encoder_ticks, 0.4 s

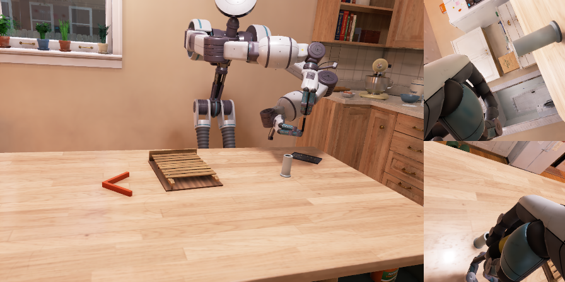R joints 107 6 -87 79 57 -104 104, 778 139 282, -13 4 -99, 79 -60 -13, 20, tips 22 39 153, 34 78 154, 9 80 154. L joints 86 37 -104 106 -36 -82 32, 782 135 166, 77 63 -7, -63 75 -18, 0, tips 24 -49 133, 28 -65 136, 9 -56 78. Torso joints 490. Base. Camera 2050 -702 539, -91 30 -29, 29 96 8
3271,2117,1064,2942,2701,869,3236,20,22,39,153,34,78,154,9,80,154,3026,2473,869,3255,1637,1120,2415,0,24,-49,133,28,-65,136,9,-56,78,490,0,0,2048

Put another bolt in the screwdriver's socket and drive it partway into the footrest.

3268,2112,1062,2934,2698,859,3250,5,22,62,145,32,70,152,9,67,148,3026,2474,869,3256,1637,1119,2415,0,25,-53,132,29,-62,134,9,-56,78,490,0,0,2048
